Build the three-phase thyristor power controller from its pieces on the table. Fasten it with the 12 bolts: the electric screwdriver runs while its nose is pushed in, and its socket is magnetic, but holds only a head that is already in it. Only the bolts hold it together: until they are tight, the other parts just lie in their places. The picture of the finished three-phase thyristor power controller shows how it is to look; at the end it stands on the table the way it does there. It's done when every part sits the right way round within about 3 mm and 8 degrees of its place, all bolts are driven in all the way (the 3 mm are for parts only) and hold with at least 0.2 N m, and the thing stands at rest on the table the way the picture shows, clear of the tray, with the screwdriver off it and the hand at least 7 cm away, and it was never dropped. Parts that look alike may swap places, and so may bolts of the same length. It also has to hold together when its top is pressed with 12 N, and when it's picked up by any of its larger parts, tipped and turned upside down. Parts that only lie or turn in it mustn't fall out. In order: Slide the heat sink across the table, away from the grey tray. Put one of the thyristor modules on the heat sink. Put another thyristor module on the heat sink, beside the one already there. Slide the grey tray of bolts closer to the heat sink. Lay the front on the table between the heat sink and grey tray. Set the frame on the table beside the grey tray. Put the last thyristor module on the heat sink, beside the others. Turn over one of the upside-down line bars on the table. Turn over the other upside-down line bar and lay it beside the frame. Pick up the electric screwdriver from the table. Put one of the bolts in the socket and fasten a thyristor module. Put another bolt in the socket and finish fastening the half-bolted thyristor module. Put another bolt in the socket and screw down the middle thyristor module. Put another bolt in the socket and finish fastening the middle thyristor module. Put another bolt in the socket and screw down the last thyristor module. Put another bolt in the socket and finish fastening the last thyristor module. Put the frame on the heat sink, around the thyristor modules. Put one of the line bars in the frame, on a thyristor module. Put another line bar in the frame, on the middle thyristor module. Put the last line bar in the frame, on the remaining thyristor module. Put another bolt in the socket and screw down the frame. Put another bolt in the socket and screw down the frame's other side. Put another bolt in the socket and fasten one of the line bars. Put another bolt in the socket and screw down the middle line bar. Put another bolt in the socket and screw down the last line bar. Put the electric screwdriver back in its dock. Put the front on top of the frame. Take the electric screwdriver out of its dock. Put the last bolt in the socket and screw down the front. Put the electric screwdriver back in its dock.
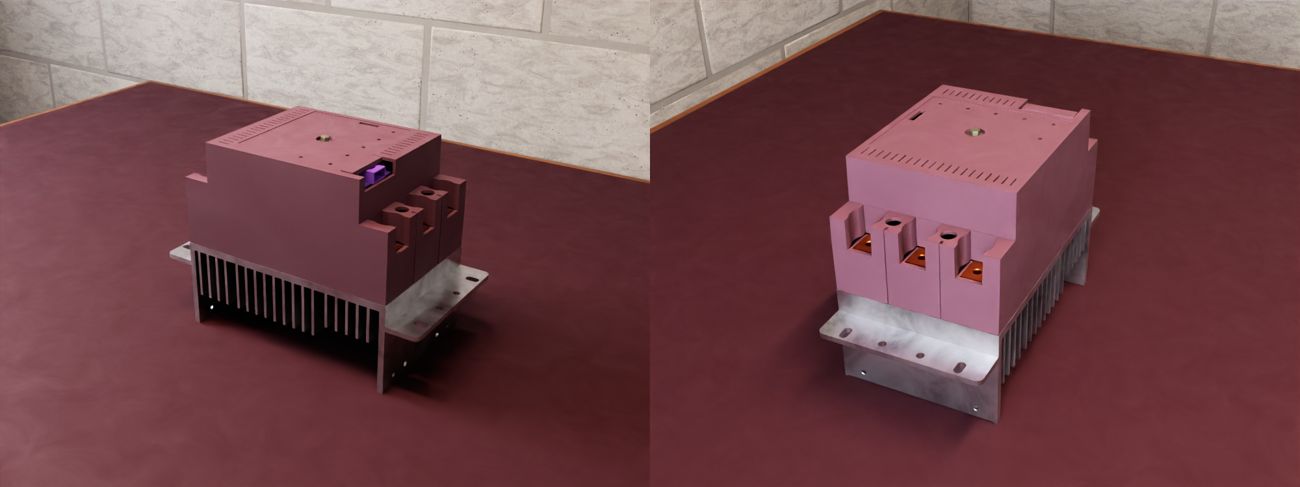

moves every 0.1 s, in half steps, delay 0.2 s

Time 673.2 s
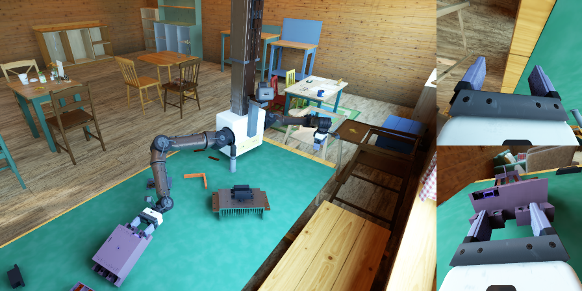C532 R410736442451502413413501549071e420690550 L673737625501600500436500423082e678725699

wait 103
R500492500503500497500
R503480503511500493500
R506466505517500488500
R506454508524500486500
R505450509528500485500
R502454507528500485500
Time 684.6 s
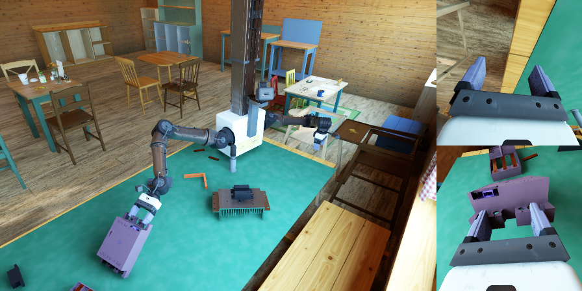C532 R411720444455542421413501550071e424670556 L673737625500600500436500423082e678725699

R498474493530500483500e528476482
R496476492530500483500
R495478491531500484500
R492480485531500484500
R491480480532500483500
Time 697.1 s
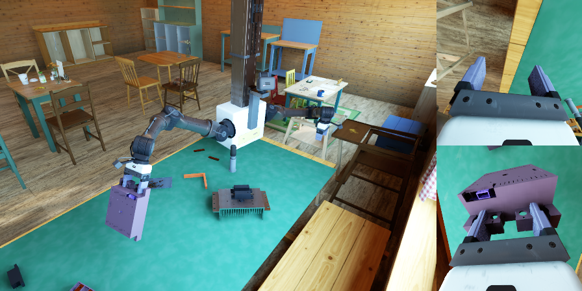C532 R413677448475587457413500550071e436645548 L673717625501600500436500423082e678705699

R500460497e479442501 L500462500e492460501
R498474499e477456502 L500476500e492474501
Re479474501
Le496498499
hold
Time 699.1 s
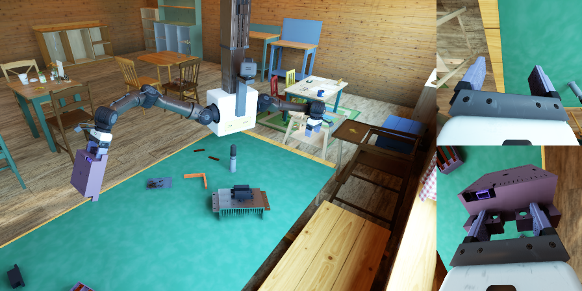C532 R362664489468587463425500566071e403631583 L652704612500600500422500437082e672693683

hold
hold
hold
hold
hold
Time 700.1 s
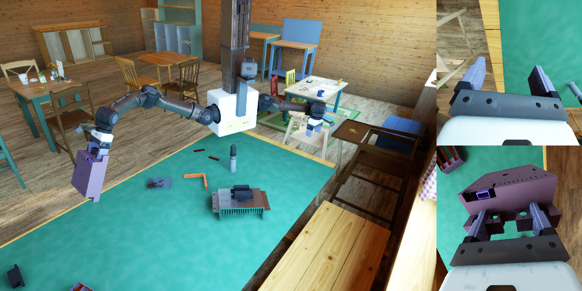C532 R363664488468587463425500566071e403631582 L653704611500600500422500437082e672693683

hold
R500498500 L491498498500500503478
L471490491504496508500e502492478
L444484482508494515500e506488458
L416484472512492523500e506482440
L399486468515490528500e504476433
L392488470517488530500e501466436
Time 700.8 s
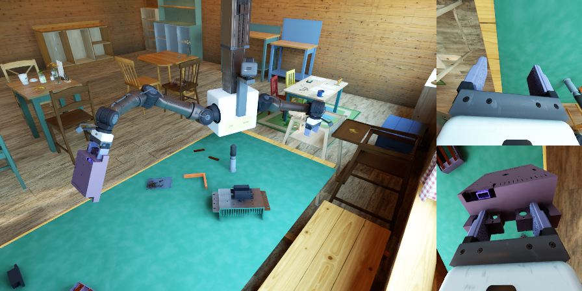C532 R363665488467587463425500566071e403631582 L649703611497600501423498436077e672691679

L389492471517488532500e500466438
L389498471517490532500
L388500469519490531500e487506424
L389500468520490529500
L389506468520490529500
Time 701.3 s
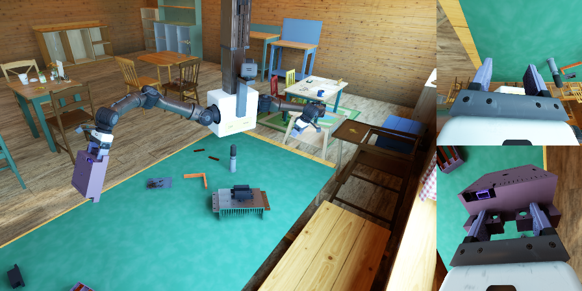C532 R363665488468587463425500566071e403632582 L622700603471595514431490428060e672686661

L392514470521490531500
L394514472521490531500
L394514472520490529500
L394516472521490528500e460556433
L395520473521492528500
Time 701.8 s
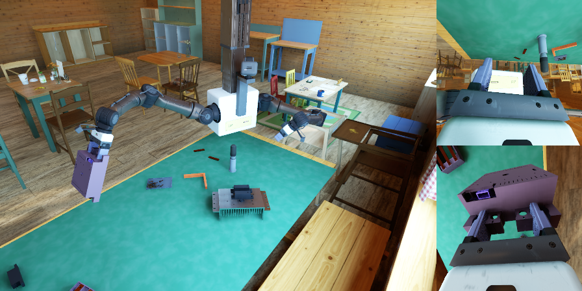C532 R363665488468587463425500566071e403630583 L594702595447580527441487420060e666692641

L397526474521492528500
L397530474521492528500
L396536471522492526500
L399538471522494526500
L403538469522494526500
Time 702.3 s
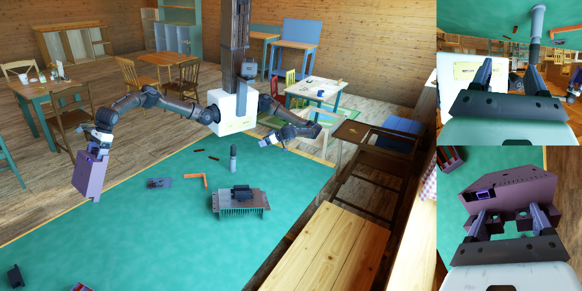C532 R363664488467587463425500566071e403631582 L567707588428559536450490414060e654706625

L406542466521494525500
L413544470519496524500
L431540477516496518500
L453530484511496512500
L478516492
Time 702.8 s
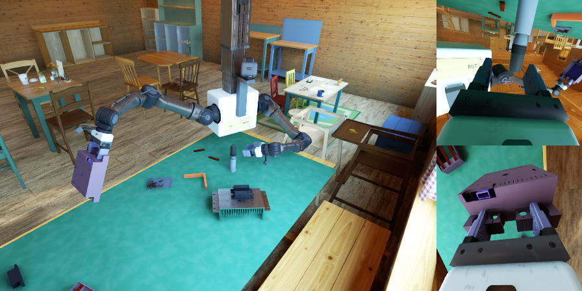C532 R363664488467587463425500566071e403631582 L540718580415531542455498411060e636723615

hold
hold
hold
hold
hold
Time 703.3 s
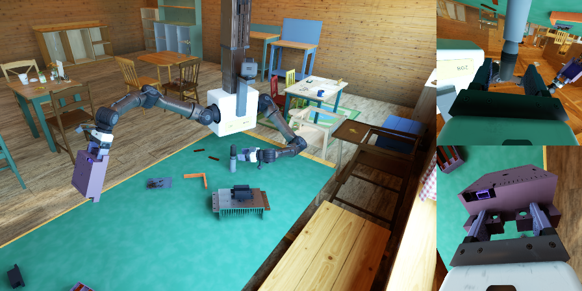C532 R363665488468587463425500566071e403631582 L534722578413525542457500410060e631728614

hold
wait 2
Le507486495
Le516470490
Le520462488
hold
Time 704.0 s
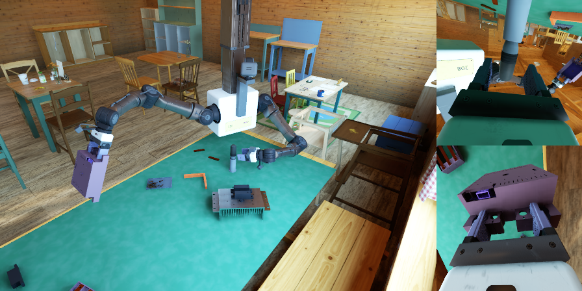C532 R363664488468587463425500566071e403631582 L533722578413525542457500410060e632727614

hold
hold
hold
hold
hold
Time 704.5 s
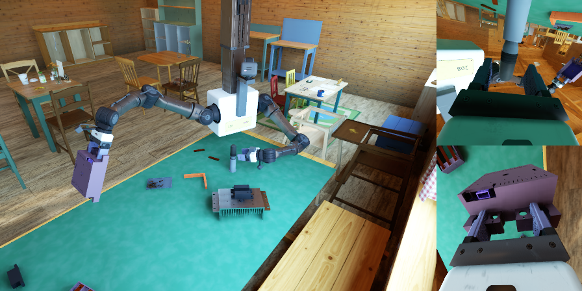C532 R363665488468587463425500566071e403631582 L534722578413525542457500410060e634722612

hold
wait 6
L496500502
L486502504
L474506510
L462510518e486506491
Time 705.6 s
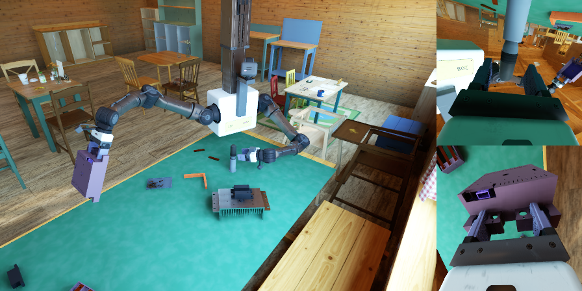C532 R363665488468587463425500566071e403631582 L534722578413525542457500410060e634722612

L457512521
L458510520
L463508516
L471508513
L482506509
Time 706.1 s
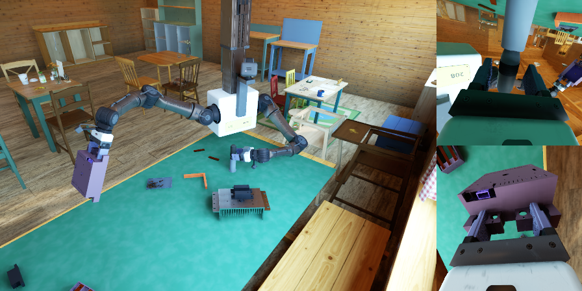C532 R363665488468587463425500566071e403631582 L524724582413525542457500410060e630724610

hold
hold
L498500499500500500460
L498500499500502500460
L498500499500502500460
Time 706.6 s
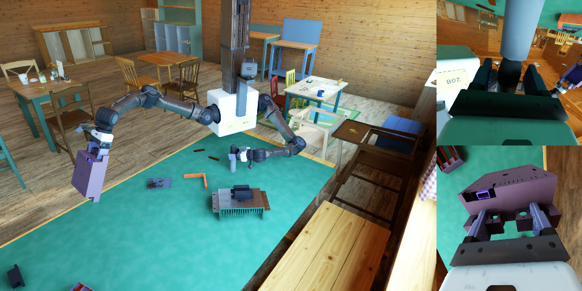C532 R363665488468587463425500566071e403631582 L520725585413525542457500410060e628725610

hold
L500500500500500500460
L500500500500500500460
L498500499500498500490
L498500499500498500490
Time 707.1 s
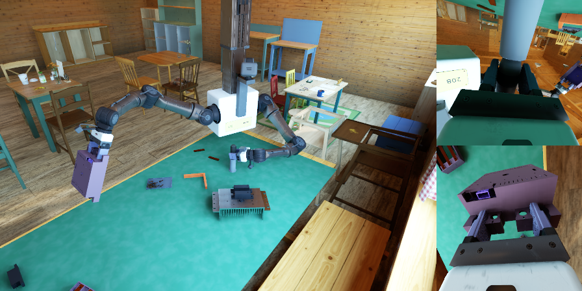C532 R363665488468587463425500566071e403631582 L520725585413525543456500410037e628725609

L498500499499500502490
L500488500
L501470498500500500500
L501454498
L501446498
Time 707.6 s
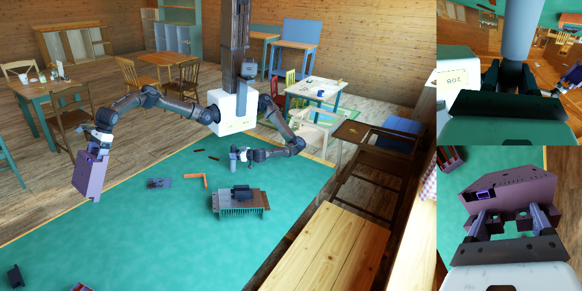C532 R363665488468587463425500566071e403631582 L520725585413524543456500410037e628725609

L502440501
L500436500
L501434498
L501436498e505460481
L501442498
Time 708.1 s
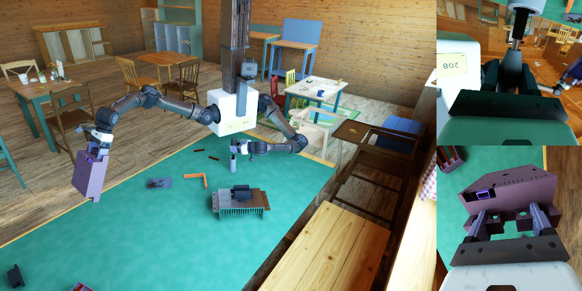C532 R363665488468587463425500566071e403631582 L521713585413525542456500410037e629718606

L498454499
L498472499
L498488499
hold
hold
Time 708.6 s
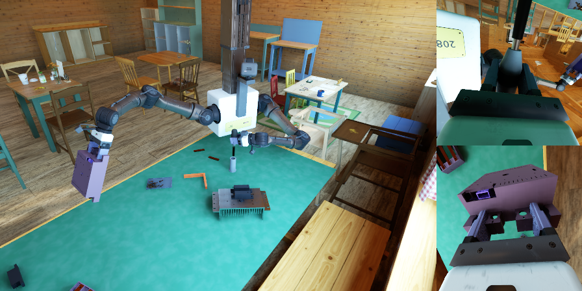C532 R363664488468587463425500566071e403631582 L521698585413525542456500410037e630710602

L500500500
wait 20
L503500497498500499500
L514506486496500486500
L529516472493500471500
L548532454487498453500
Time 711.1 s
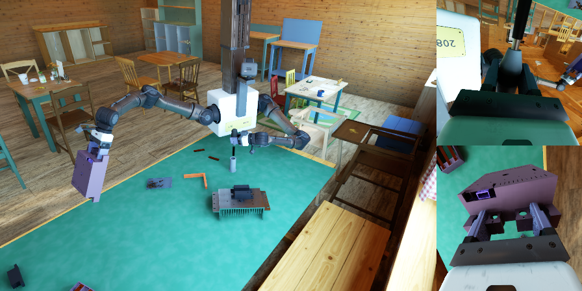C532 R363665488468587463425500566071e403631582 L521698585413525542456500410037e630710602

L564548441484498440500
L571556437483496436500
L569558435481496435500
L569562435480494434500
L568564437479494438500
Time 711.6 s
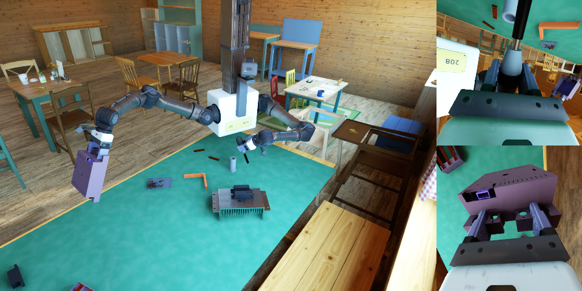C532 R363665488468587463425500566071e403631582 L532706575428558538458507409037e634691599

L568568440477492440500e480438486
Re500498500 L566570443477492440500
L566572446478492442500
L564572444477492447500
L563580446475492448500
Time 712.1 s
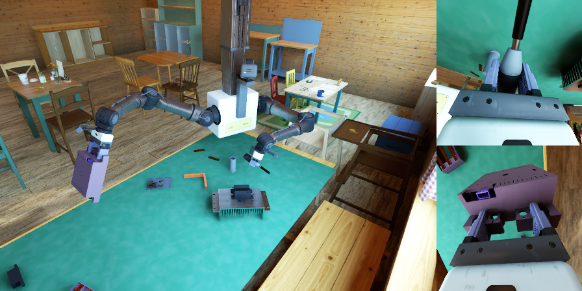C532 R363665488468587463425500566071e403632582 L552726557476595518471511405037e630674595

L559574450476494451500
L546570460481496461500
L529566472488496474500
L513554485493498486500
L503540497
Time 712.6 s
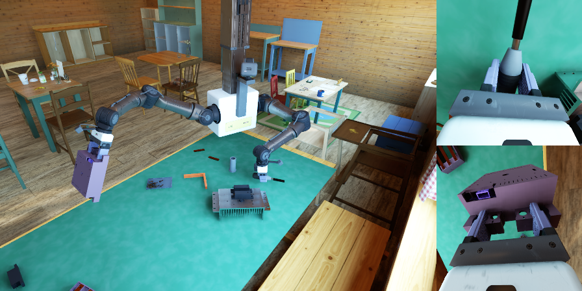C532 R363665488468587463425500566071e403631582 L568745544519598498480502402037e621672590

L499526502
L498516499
hold
hold
hold
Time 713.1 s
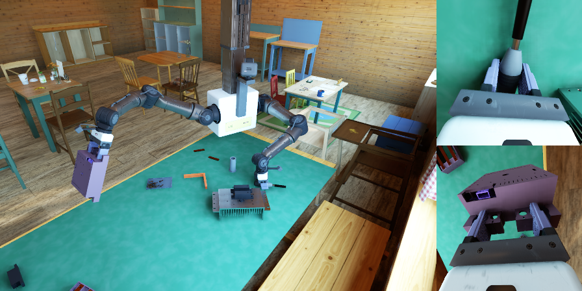C532 R363665488468587463425500566071e403631582 L570755542525597496481500402037e619677588

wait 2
L498500499500500500523
L498500499498500499500
L496492499
L496472499
L493446499
L490424500
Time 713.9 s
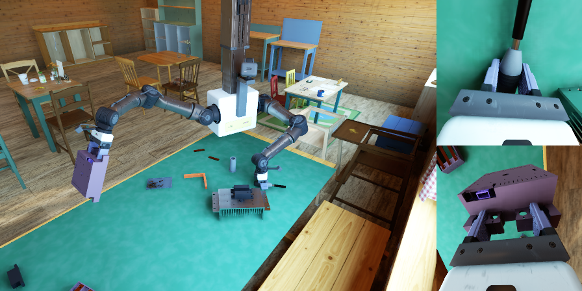C532 R363665488468587463425500566071e403631582 L570754542525597495481500402041e618677588

L489426501e500452503
L494460501
L497490500
hold
hold
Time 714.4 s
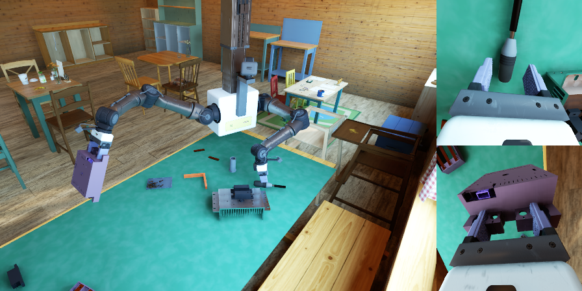C532 R363664488467587463425500566071e403630583 L568740542525597495481500402060e619668589

hold
hold
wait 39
R498492499 L500494500
R498480499e501486498 L500482500e502480501
R500462500e501468498 L500464497e500462500
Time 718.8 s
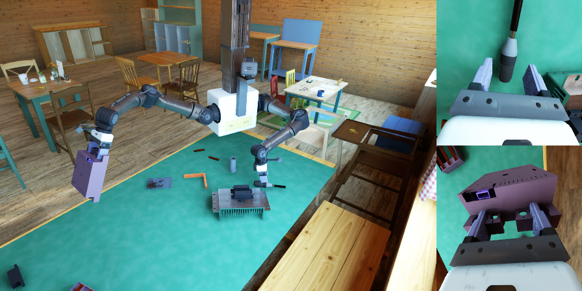C532 R363664488468587463425500566071e403630583 L568740543525597495481500402060e619668589

R501446498e500450500 L500450497e500450500
R500440497e500440500 L498444499e500444500
R498440499e497438500 L500442500e500440500
R500444500e494440501 L500446500e501444498
R500454500e493448502 L498456499e501456498
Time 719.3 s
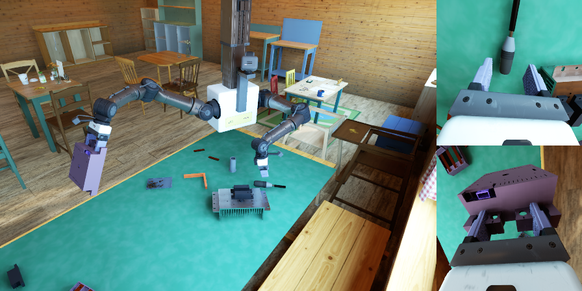C532 R363654488468587463425500566071e404622582 L568730542525597495481500402060e619658589

R498468499e490462502 L498470499
hold
hold
hold
hold
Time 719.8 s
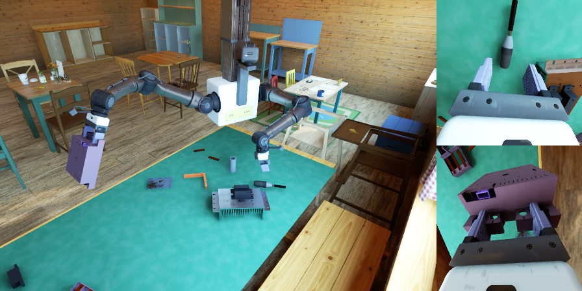C532 R363645488467587463425500566071e403611582 L568720542525597495481500402060e619647589

hold
hold
hold
hold
hold
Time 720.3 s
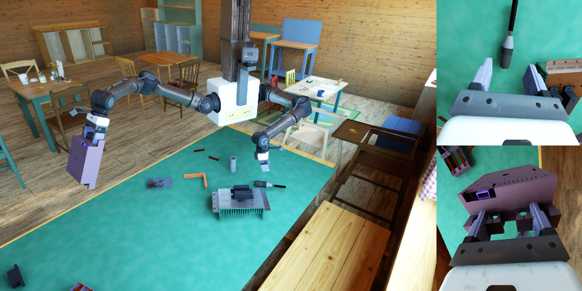C532 R363645488468587463425500566071e403612582 L568720542525597495481500402060e619648589

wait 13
R500500497497500500500 L501500498500502500484
R502510478484500494500 L505502491497506497500
R506524455469500487500 L508504484491512495500
R512534432453498479500e472552500 L513506475486518491500
R523538415441498474500 L518506466483522486500
R536534410436500470500 L519506461482524485500
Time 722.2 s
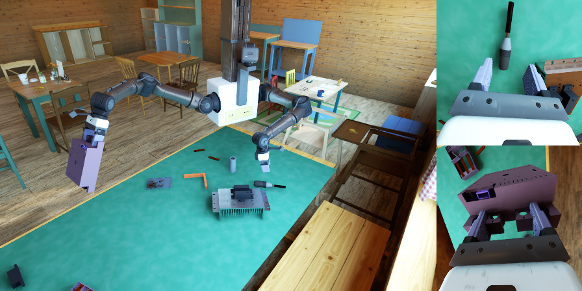C532 R363648484472584454425511566071e401615582 L569721541526596491477498403056e619648589

R546524411436500468500e477570486 L516504462482524485500
R553508417437498466500 L516502462482524485500
R557492425437498469500 L515500463480524483500
R538456438434500479500e496538486 L517500464481522482500
R516420456431504489500 L515498466483522480500
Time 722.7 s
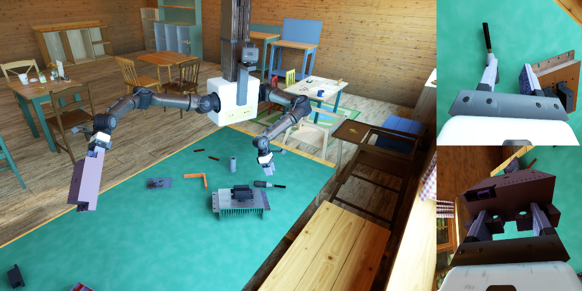C532 R373655461492552415435562544071e394634580 L573722531535589470456487411044e617646589

R495390478429506498500 L512494466483520480500
R491380495427508504500 L511494468481520479500
R487380513428508505500 L511492471481520479500e485488496
R487382525430510507500 L511490471481520479500
R489388538428508505500 L511488471482518478500
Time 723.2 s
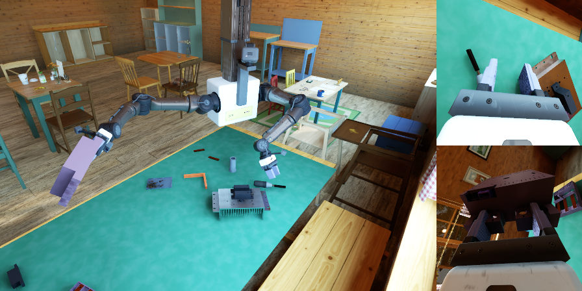C532 R377635451492493401442581499071e394639578 L577721522541575449437483424044e615645588

R499404546431506505500 L510488475482516478500e495508496
R527440533445496507500 L509486476481516476500e503516500
R558476514461486509500e504524483 L512484479482514475500
R585508498475478511500 L511482481482514475500e501514498
R599514491480474512500 L508476481482512475500e510520500
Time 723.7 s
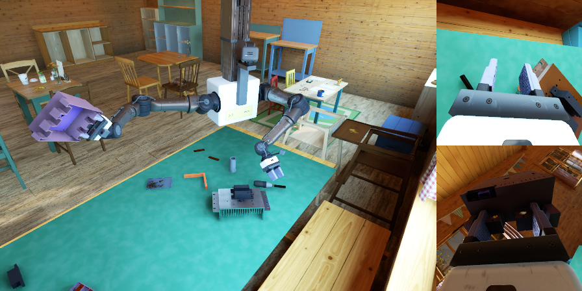C532 R376610460488441420437567460071e394643577 L580719516545559432424486437044e613645587

R609528484486472514500 L507486485482512475500e512532502
R614522491486470514500e513534472 L507478485480510473500e507524501
R614522494486470514500 L506482489482510472500e507526501
R612514499484470513500 L504476493482508472500e509522502
R612512499486472514500 L504480495482506472500e509526502
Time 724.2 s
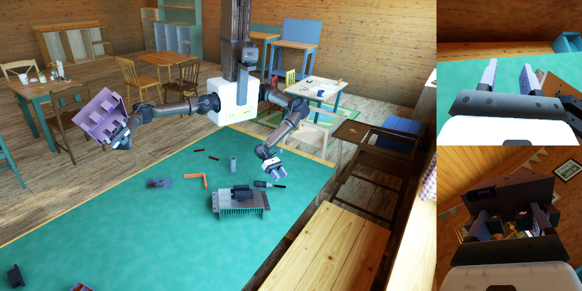C532 R400613459512426434443549435071e396651570 L582714511547535419415495448044e614650587

R617506503486472514500e524546465 L503476497482506472500e506524502
R617504509484470513500 L503478500482506472500e506522502
R618506512486470514500 L502480504482504472500e507524504
R612496518483472514500e532534464 L502474507482502472500e507520504
R608498520483472514500 L499476507482502472500e506522502
